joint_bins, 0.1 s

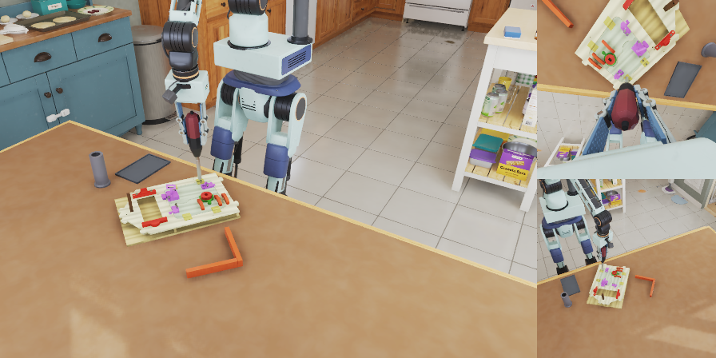R joints -14 42 6 94 -7 53 -2, 505 148 189, -13 -7 -99, 43 -90 1, 34. Torso joints 429. Base. Camera 1338 923 773, -71 -46 -54, -54 84 0

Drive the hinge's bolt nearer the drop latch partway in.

128 128 128 128 128 128 128 0 128 128 128 128
